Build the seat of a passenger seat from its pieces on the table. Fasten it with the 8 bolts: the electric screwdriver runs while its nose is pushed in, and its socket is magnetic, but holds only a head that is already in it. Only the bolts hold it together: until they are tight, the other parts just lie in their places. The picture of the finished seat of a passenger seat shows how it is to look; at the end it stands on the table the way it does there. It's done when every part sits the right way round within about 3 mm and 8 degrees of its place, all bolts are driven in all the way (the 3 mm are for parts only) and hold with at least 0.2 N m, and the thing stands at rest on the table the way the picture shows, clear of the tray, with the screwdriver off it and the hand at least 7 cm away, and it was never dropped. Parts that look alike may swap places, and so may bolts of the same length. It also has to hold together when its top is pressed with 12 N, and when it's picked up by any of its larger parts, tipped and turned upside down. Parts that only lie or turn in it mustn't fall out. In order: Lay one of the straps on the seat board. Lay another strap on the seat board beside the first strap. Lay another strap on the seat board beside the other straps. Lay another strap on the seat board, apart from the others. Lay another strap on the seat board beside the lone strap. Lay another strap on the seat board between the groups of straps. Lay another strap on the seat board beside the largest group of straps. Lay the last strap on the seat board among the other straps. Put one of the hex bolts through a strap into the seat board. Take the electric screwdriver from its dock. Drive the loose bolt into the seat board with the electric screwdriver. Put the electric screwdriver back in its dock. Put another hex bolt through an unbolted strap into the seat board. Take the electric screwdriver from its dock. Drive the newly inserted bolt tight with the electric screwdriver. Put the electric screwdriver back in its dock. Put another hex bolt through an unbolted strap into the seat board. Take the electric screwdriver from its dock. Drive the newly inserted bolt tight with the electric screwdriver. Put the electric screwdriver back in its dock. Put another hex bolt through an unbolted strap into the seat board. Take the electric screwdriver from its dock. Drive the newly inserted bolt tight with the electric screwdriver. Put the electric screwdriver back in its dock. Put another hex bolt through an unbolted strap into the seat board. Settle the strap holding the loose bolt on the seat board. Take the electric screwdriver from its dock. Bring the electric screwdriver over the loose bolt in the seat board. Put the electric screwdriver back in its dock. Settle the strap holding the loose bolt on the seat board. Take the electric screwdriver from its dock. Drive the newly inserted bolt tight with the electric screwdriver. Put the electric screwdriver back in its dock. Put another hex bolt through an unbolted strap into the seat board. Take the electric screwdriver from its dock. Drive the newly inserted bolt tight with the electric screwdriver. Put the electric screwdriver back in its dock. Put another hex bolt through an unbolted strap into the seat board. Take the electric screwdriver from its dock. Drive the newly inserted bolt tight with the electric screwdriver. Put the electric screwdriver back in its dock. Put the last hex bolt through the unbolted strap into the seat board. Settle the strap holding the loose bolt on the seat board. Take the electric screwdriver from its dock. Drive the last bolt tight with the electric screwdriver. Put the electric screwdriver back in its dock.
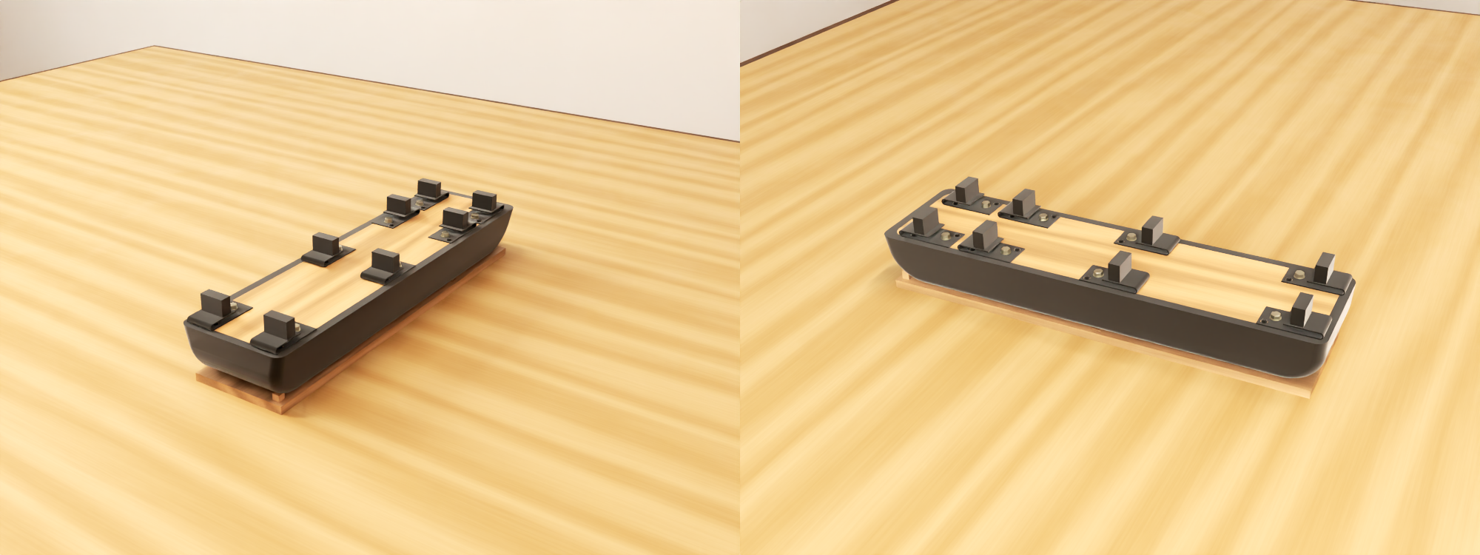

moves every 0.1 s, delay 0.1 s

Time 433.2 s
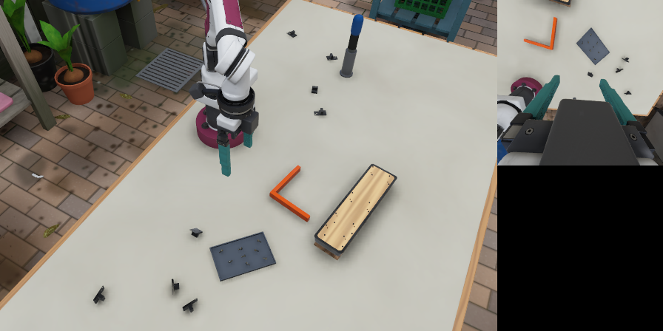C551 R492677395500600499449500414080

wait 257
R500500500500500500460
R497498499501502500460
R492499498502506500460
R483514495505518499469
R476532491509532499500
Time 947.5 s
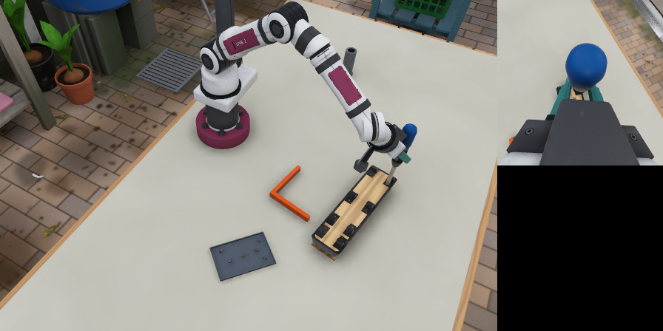C551 R598712426556576533551500414029

hold
hold
R500503500
hold
hold
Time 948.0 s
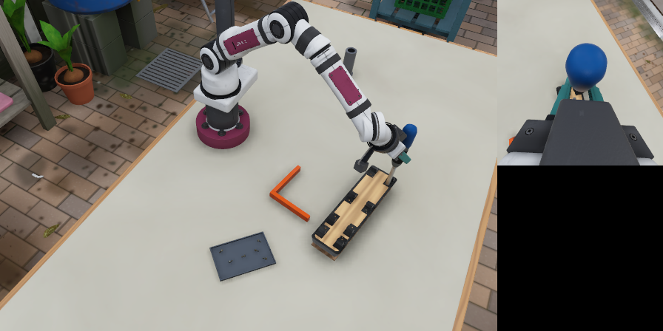C551 R598712426556576533551500414029

R500503501
hold
hold
hold
R501504500
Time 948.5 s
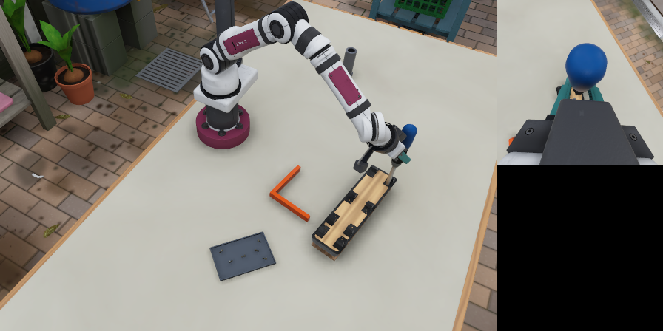C551 R598712426556576533551500414029

hold
hold
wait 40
R501501501
R500499501
R499499500
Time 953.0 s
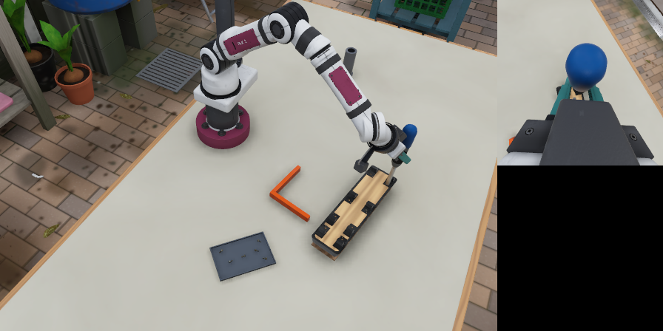C551 R598711426556576533551499414029

R499500498
R497501496501500499500
R495501494503500498500
R493501492504501497500
R492502492504500496500
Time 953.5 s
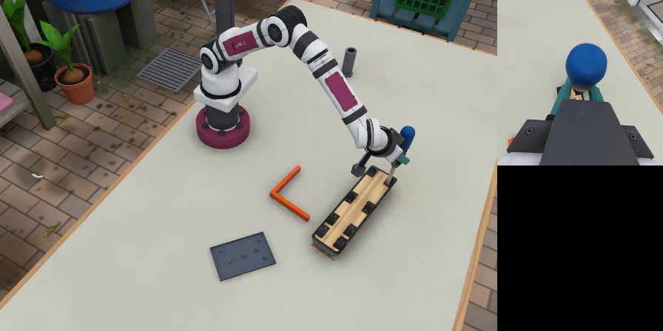C551 R596711424561569539551503414029

R492502490505500496500
R492502489506500496500
R490504488507500495500
R489505489507501494500
R489505490506501495500
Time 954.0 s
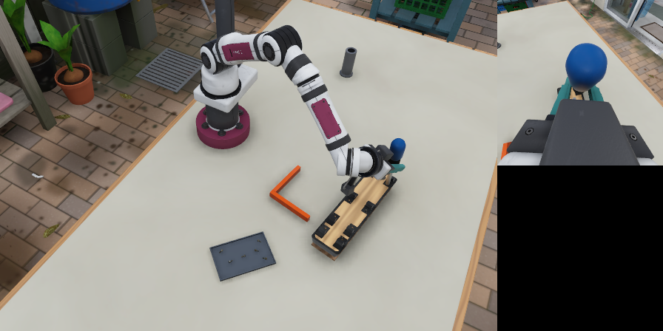C551 R591712419571551549552509415029

R490504490506500495500
R491505491506499496500
R493505492505500497500
R495504494505500497500
R496503495504500497500
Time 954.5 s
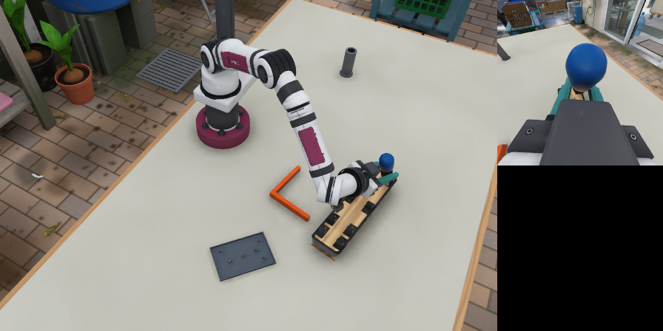C551 R587713415575537555553514417029

R498501497503500498500
R500499499
R500496499500500500500
R499494499
R498495499
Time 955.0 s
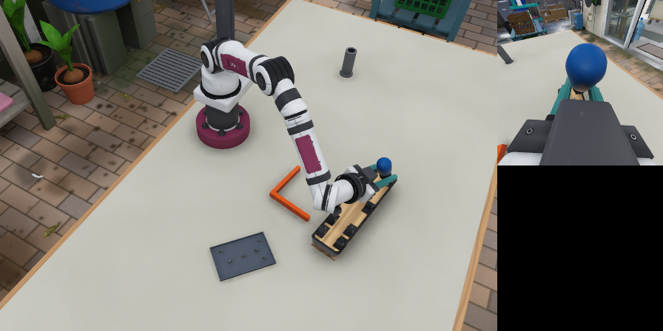C551 R587712414576535555554515417029

hold
hold
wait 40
R500498499
R500493499
R500486504
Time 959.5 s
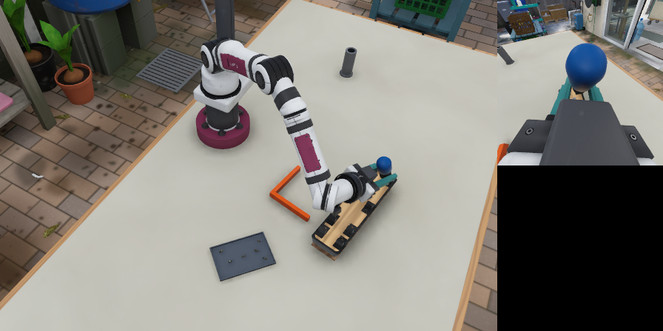C551 R587711413576535555554515417029

R502480519499499501500
R503478535499497503500
R503479544499495505500
R503482548498495506500
R503486549497495507500
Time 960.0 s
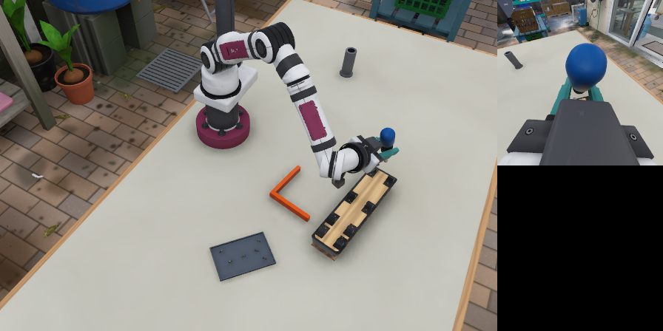C551 R589700432571542557556516419029

R503488550497494507500
R503489550497494506500
R504489549496495506500
R506491548496495506500
R506493548496495505500
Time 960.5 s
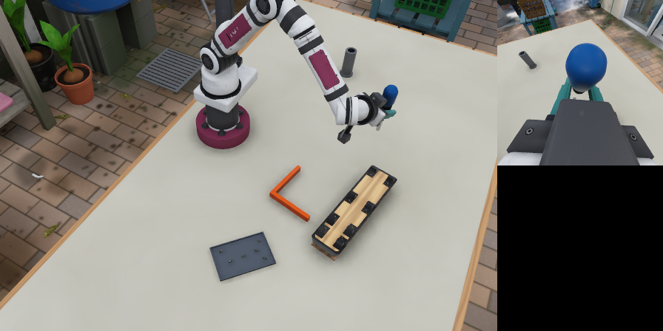C551 R592695461559556559561517423029

R504492549496495505500
R502491550495496504500
R502492550495496504500
R502492549496496503500
R501492550496496502500
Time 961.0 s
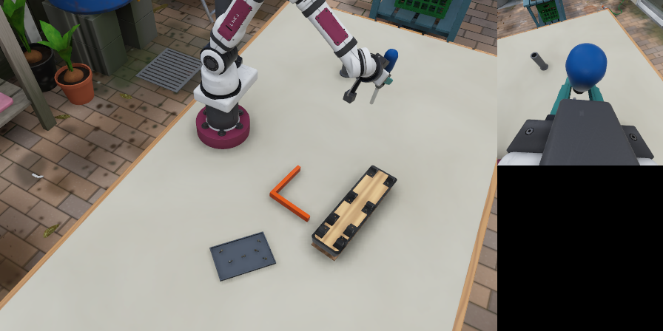C551 R594691488550565557565515426029

R499493550495497502500
R500494551495497502500
R500494551496497501500
R499495552496497501500
R498497552496497500500
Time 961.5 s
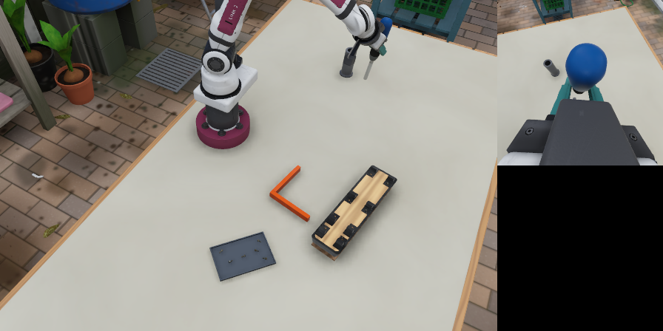C551 R594689517545573552568509428029

R498496551496497499500
R497496550496497499500
R498497550497497499500
R498498551497497499500
R498502551497497498500
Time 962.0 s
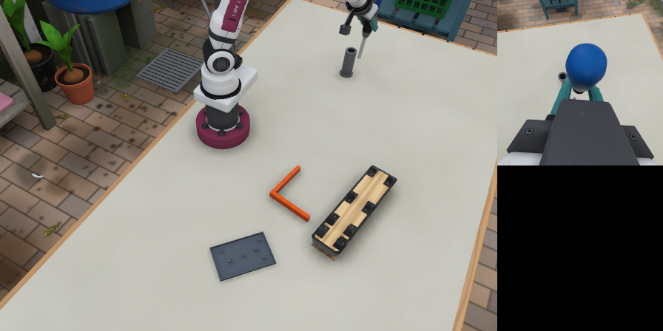C551 R593688544544576548572503431029

R499507548498498498500
R498516542499499498500
R498526533
R498535518501499499500
R499539505
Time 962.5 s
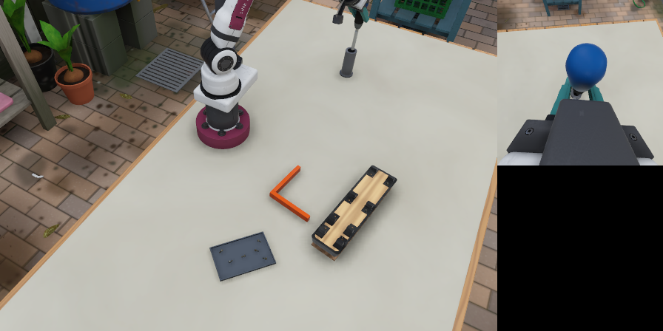C551 R593700561544576547573500432029

R500537499
R501534497
R500529497
R499524498
R499518499
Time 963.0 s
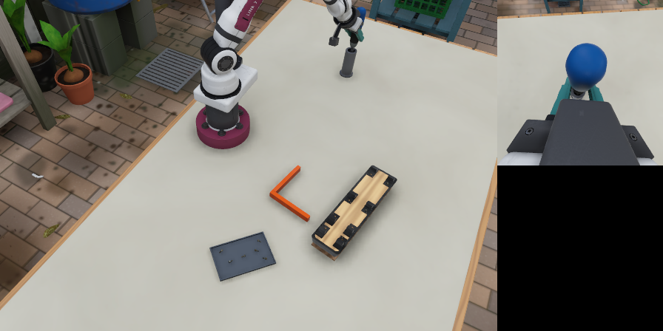C551 R593718560545576548573500432029

R499512499
R499508499
R500504500
hold
hold
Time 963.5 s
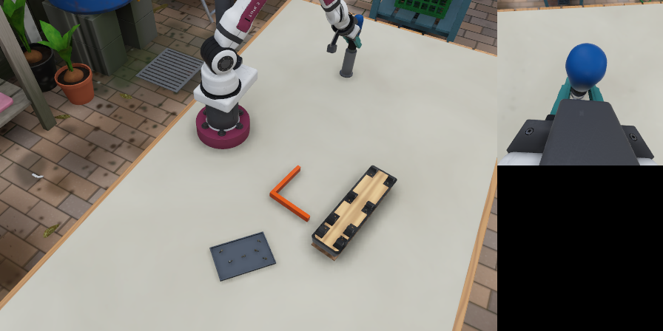C551 R592721560544576548573500432029

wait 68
R501501500499500500526
hold
hold
hold
hold
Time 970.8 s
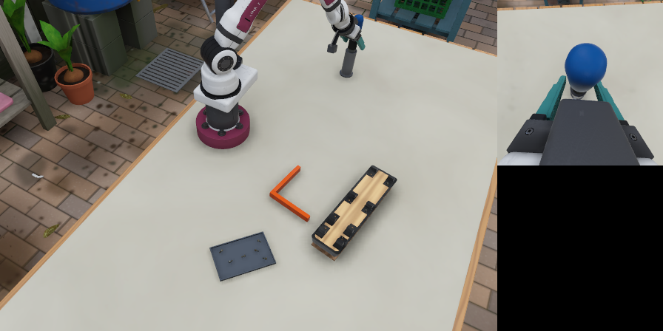C551 R592721560544576547573500432055

hold
R497498497
R492495491
R484490482
R475485472
R479482467
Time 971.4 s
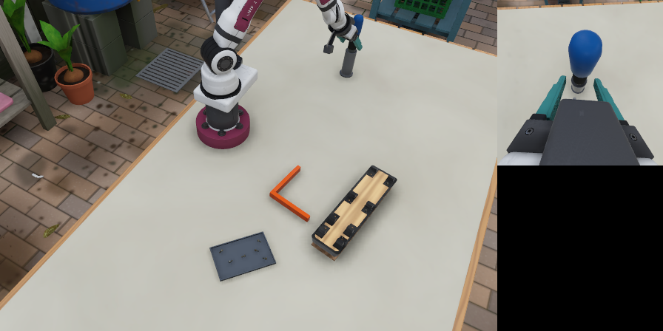C551 R586717552545576547573499432055

R495483468499501500500
R509488466496502499465
R516493460493504498500
R519497455490506498500
R519500452488507498500
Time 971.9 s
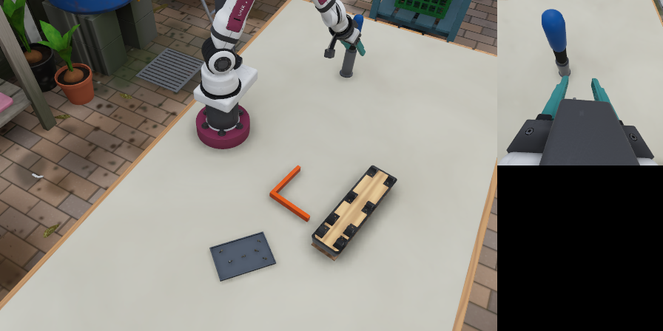C551 R590710529549579536569490428024

R517501451488508498500
R514501454488508498500
R512501459489507498500
R509501464490506499500
R505502466491505500500
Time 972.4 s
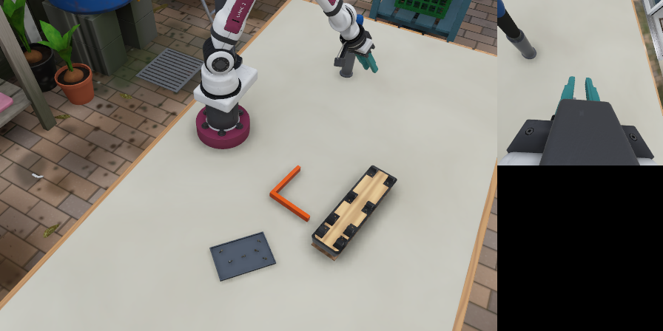C551 R596710507554583515560475424020

R503503467491505500500
R503503467491505501500
R503503467491505501500
R502502462490506502500
R501502456489507503500
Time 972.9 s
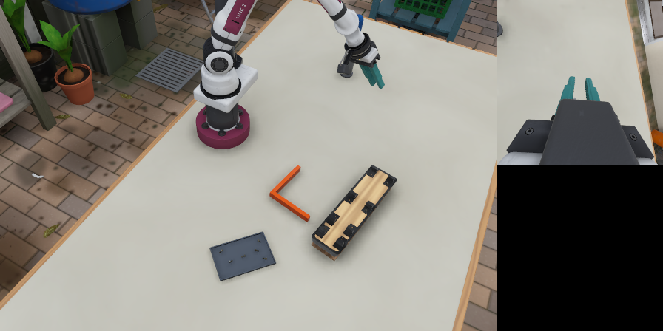C551 R597712491552585498554465424020

R499502450488508504500
R496503448487508505500
R493502449486508506500
R490501449486508507500
R488501448487509508500
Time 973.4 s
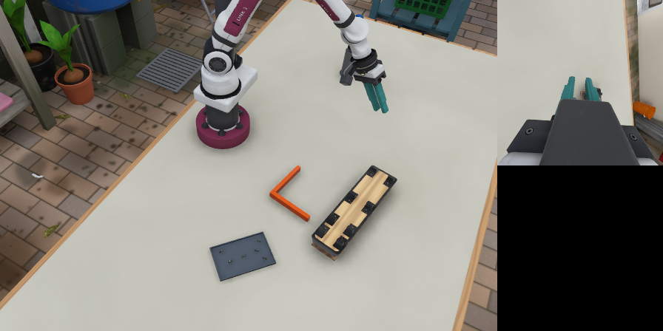C551 R592714461539587470548453426020

R486502448488509509500
R484502449488508510500
R480502450489508510500
R478503452490509511500
R478505455491509512500
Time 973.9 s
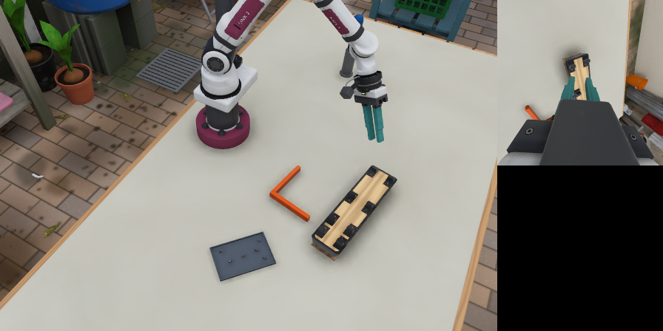C551 R583715437519586452547449428020

R476507456492509513500
R472509455493509514500
R470509455494508514500
R469508458495508514500
R468507462496509514500
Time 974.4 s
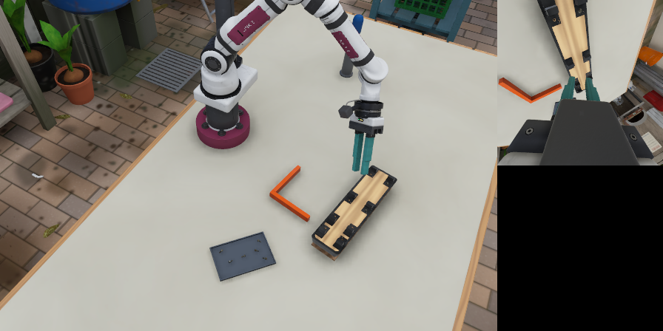C551 R565720412486581443548455424020

R466506465497509514500
R465507467498508514500
R464508467499508515500
R462509468500509515500
R459510470501509514500
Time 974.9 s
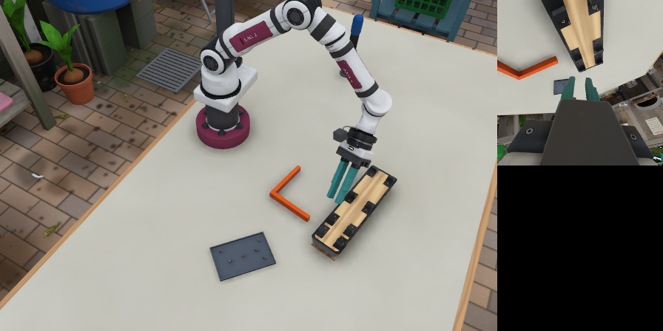C551 R545725394457574449545469417020

R458510472502509514500
R456511474503509513500
R455512476504508513500
R454513480505508512500
R453514483505508511500
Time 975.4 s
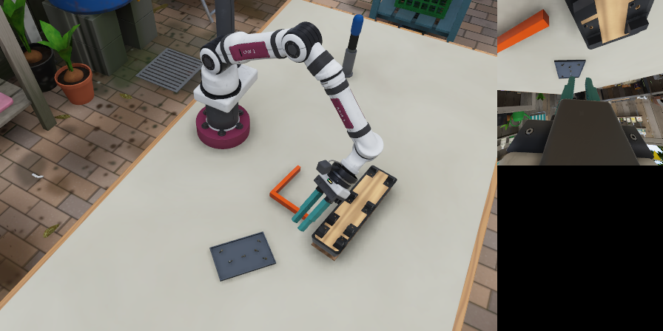C551 R523730383435566462538485409020

R452515484506508511500
R453517485506507510500
R457521487504506507500
R464522490503504505500
R475520494
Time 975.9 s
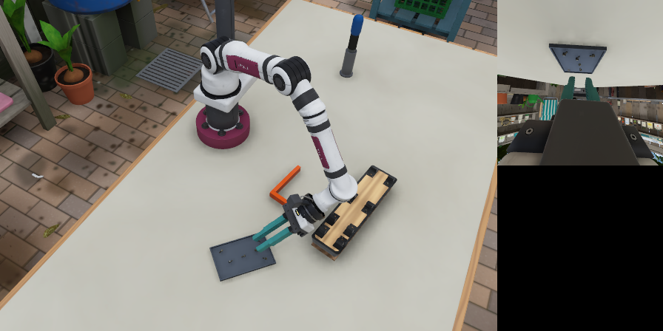C551 R499741376422559478527499404020

R485516497500500501500
R493512498
R497507498
hold
hold
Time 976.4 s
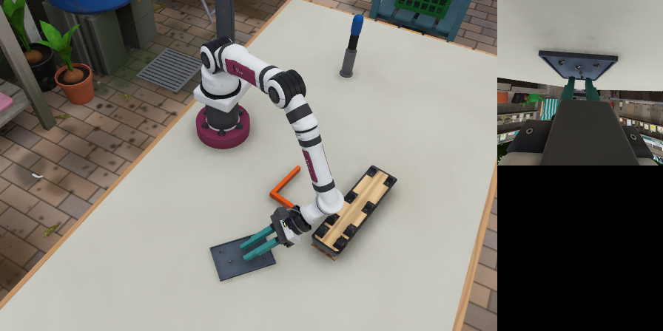C551 R495746375421558478527500404020

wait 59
R500500500500500500491
R500502500
R501504500
R501505501
R501505501
R501505500
